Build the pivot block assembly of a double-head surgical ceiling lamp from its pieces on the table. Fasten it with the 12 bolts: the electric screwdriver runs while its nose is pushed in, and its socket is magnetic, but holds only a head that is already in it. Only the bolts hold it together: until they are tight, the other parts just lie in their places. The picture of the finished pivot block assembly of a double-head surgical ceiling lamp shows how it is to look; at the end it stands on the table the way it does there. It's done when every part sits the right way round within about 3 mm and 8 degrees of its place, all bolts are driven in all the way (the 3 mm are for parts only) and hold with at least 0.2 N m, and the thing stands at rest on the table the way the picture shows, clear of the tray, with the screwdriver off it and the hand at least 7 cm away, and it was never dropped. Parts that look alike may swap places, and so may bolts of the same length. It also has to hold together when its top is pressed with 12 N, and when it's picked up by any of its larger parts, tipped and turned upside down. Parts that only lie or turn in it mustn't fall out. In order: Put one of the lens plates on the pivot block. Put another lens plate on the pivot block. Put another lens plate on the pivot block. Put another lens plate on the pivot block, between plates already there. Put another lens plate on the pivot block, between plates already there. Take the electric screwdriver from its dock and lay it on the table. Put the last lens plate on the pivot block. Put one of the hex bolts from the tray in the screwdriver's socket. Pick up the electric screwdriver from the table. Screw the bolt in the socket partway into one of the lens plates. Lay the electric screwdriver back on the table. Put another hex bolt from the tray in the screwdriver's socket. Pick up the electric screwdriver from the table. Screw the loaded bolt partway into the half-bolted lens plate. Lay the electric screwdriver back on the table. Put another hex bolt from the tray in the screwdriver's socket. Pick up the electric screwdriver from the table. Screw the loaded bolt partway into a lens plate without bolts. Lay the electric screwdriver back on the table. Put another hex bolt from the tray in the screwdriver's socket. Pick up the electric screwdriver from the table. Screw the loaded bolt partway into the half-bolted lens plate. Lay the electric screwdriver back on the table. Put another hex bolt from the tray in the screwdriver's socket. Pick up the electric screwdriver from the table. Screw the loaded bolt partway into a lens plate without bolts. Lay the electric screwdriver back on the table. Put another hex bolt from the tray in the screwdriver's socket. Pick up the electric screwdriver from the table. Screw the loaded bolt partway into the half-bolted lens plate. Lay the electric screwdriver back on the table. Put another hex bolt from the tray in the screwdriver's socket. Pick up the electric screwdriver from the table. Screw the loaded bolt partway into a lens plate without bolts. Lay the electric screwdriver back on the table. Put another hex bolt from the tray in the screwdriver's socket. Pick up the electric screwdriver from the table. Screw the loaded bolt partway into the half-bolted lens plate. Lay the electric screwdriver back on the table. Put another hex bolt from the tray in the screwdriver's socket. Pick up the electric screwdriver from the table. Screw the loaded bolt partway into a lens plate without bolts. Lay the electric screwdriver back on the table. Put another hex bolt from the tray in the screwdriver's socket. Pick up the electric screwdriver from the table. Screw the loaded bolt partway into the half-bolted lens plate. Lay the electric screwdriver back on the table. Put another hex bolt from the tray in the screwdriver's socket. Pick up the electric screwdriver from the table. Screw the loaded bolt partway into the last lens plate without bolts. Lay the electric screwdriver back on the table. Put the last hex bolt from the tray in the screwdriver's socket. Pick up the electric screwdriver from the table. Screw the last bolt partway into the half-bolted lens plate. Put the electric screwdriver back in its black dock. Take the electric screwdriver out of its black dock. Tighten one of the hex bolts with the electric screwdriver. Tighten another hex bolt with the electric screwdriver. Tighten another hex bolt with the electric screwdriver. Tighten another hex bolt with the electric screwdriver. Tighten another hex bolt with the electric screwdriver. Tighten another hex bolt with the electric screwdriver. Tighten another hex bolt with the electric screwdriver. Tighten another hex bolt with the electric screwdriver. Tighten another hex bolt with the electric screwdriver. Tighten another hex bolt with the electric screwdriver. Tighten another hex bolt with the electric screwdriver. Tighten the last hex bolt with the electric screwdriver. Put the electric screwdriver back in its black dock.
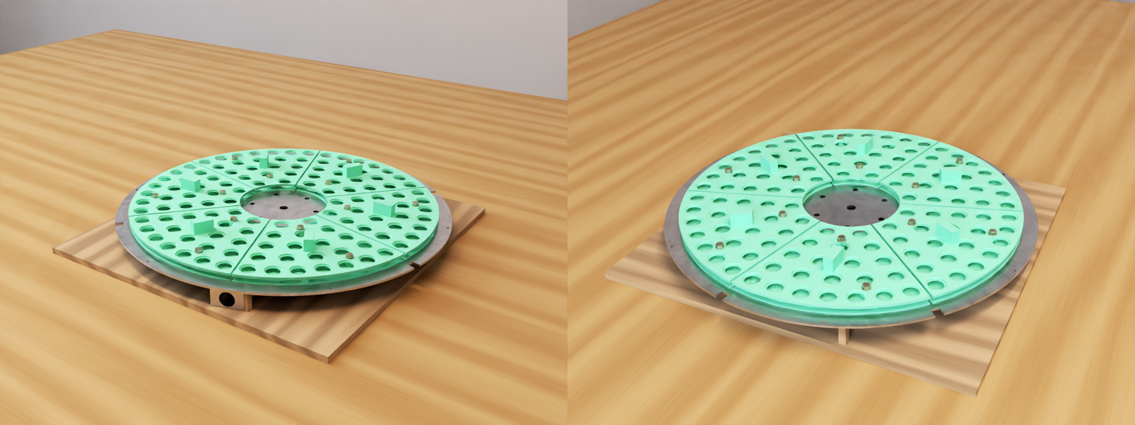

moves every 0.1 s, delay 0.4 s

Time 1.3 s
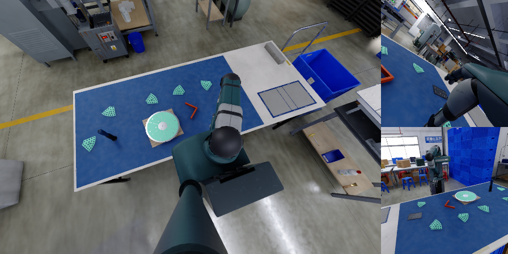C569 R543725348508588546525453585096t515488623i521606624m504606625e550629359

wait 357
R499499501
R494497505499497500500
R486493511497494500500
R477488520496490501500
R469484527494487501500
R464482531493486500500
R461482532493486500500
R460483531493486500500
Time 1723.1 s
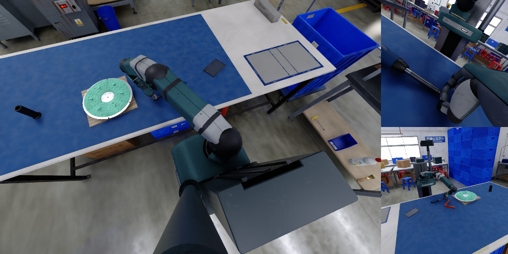C569 R444677372530595503546488412000t518541606i519553608m506545562e470593337

R502498500510501509500
R501499500509501508500
R501499500508501508500
R501499500506501506500
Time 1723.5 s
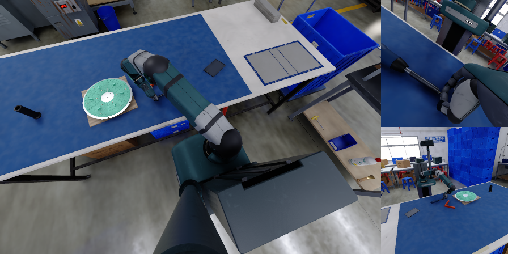C569 R444677372521597513545502411000t518541606i519553608m506545562e473582335

R502499500504500504500
R501499501501500501500
R501499502499500499500
R501500501498500498500
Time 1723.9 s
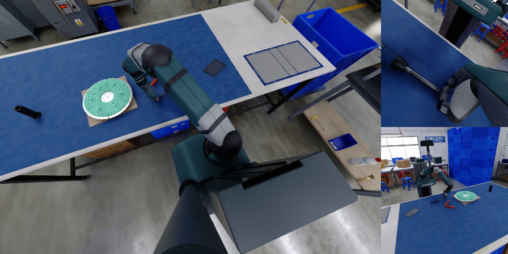C569 R444677373509596526543519412000t518541606i519553608m506545562e476571332

R501500500498500498500
R500500500
R498500500
R497500499
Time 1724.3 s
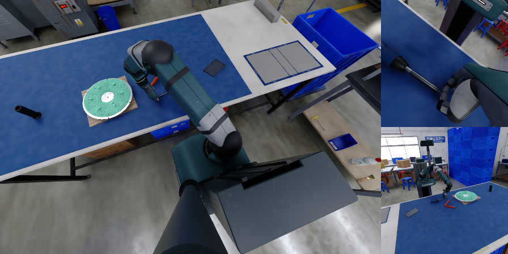C569 R444677373507596528542523412000t518541606i519553608m506545562e477569331

R497500498
R498500498
R498501499500500500500
hold
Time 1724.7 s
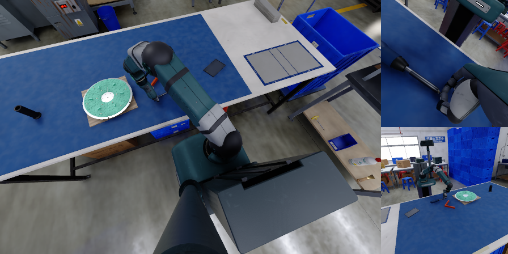C569 R444677373509596527542521412000t518541606i519553608m506545562e476570331

hold
hold
hold
hold
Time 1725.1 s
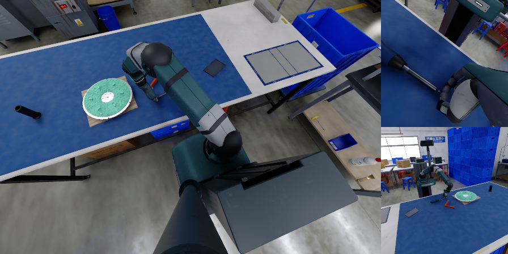C569 R443677372509596527542521412000t518541606i519553608m506545562e475571331

Rt502508495
hold
hold
hold
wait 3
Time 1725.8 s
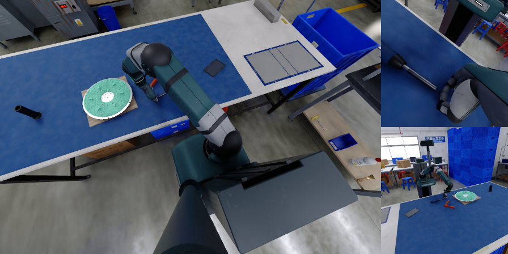C569 R443677372509596527542521412000t518541606i519553608m506545562e475571331

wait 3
R500500500498499498500
R501500500494499495500
R502500501492499492500
R502500502490499491500
R501500501490499491500
R501501501490499491500
R501501501491499492500
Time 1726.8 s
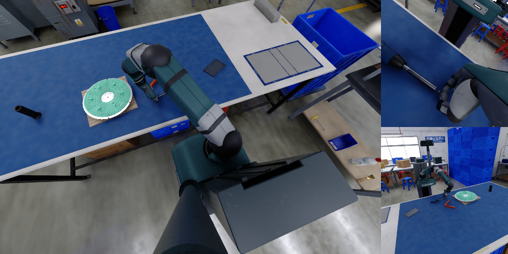C569 R443677372512597523544516412000t518541606i519553608m506545562e474573332

R501501500492499493500
R501501500495499496500
R502501501
hold
